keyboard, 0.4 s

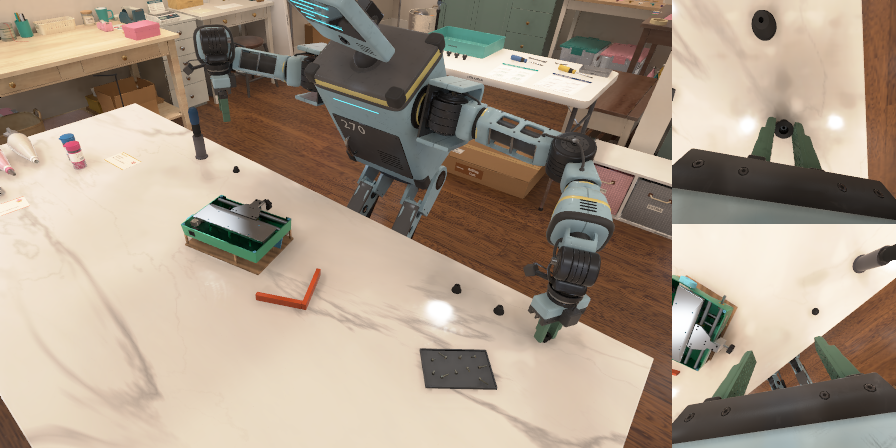R -341 554 1302, 0 100 -1, -32 1 95, 82. L 481 806 653, 0 100 0, 95 0 32, 24. Base. Camera 827, 0 60 80, 100 -1 0

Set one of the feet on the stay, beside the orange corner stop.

R> a1 f7 w3 e1 x7 L> d1 r8 x23
